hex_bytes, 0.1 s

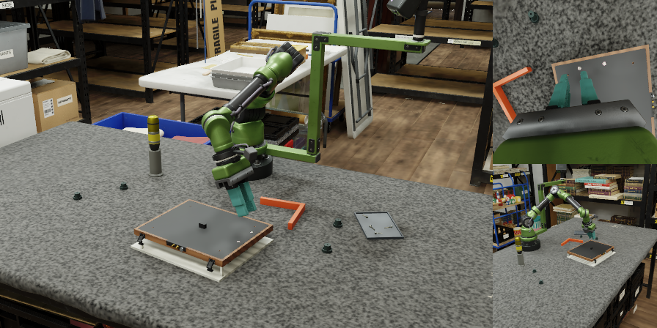R 4 631 1307, 34 91 -24, -57 0 -82, 23. Camera 731, 0 36 93, 100 -1 0

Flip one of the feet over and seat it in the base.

83A7CF8327F486F7FCC04
